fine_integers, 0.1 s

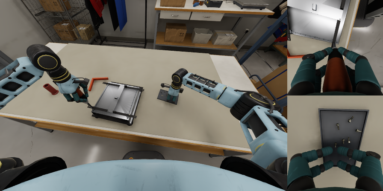R 513 -200 14, 0 0 -100, 94 -33 0, 8, tips 19 -12 109, 19 12 109, -19 12 109, -19 -12 109. L 391 311 205, -2 -1 -100, -100 0 2, 11, tips 19 14 130, 19 -13 130, -19 -4 129, -19 6 130. Base. Head 0 55. Camera 124 0 606, 57 0 -82, 0 -100 0
51349,-20035,1411,25594,18195,-3,774,1858,-1227,10910,1857,1167,10909,-1857,1187,10907,-1857,-1170,10907,39135,31136,20474,22061,-22059,-101,1097,1932,1398,13003,1857,-1319,13018,-1857,-412,12878,-1857,556,12962,0,0,0,-7,9613

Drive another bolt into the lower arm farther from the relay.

51381,-20012,1403,25594,18192,-13,798,1858,-1210,10946,1857,1188,10924,-1857,1209,10942,-1857,-1192,10942,39091,31124,20071,22024,-21998,-126,18,1632,-310,12206,3057,1281,11518,-1157,2888,10078,-1957,-2444,10862,-5,-14,-2,-12,9612
